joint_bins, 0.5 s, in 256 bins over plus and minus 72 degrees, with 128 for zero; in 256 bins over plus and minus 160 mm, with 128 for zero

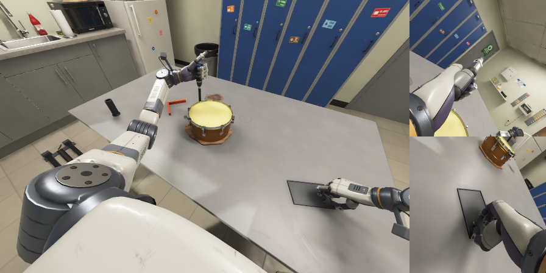R joints 87 62 -111 97 -60 41 121, 509 -259 11, 0 0 -100, 29 96 0, 4, tips 18 33 106, 18 61 107, 6 43 74, -10 40 66, -21 39 60. L joints 49 37 1 52 119 -75 10, 670 369 303, -1 -100 9, -99 0 -16, 0, tips 66 -95 80, 22 -36 68, 5 -34 65, -11 -31 64, -27 -37 69. Torso joints 609. Base. Head 32 48. Camera 116 42 560, 57 36 -74, 54 -84 0

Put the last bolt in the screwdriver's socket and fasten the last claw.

128 128 128 128 128 128 128 10 128 128 128 128 128 128 128 128 128 128 128 128 128 128 128 128 128 128 130 128 129 129 0 128 128 128 128 128 128 128 128 128 128 128 128 128 128 128 128 128 128 128 128 128
